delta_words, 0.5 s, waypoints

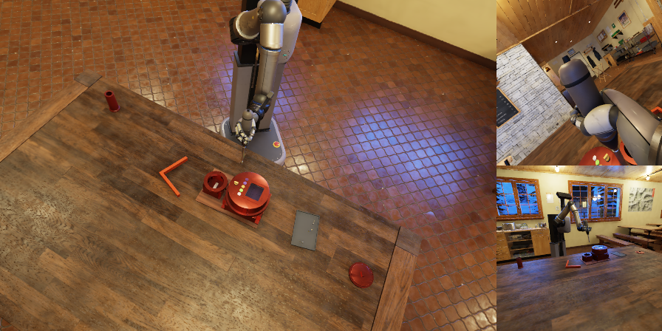R 90 856 623, 24 1 -97, -97 -5 -24, 0, tips 14 40 101, 18 46 104, 3 46 104, -11 44 103. Base. Camera 1168, 9 85 52, 100 -10 0

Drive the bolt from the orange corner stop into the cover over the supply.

R right 32 down 33 away 1 tipnear 1 cw 2 tipright 1t503507498i499492497m500499499r500500500 B499500500
